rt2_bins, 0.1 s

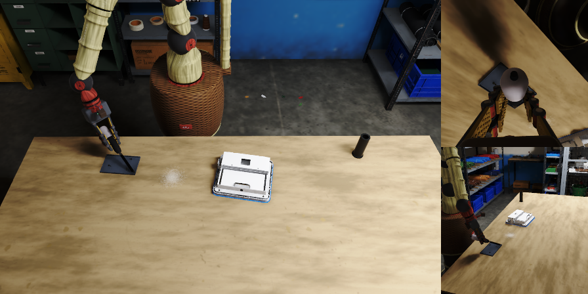R 423 -278 844, 24 25 -94, -69 72 1, 29. Base. Camera 1373 171 1893, -66 0 -75, 0 100 0

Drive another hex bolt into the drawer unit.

0 129 127 128 128 128 128 255 128 128 128
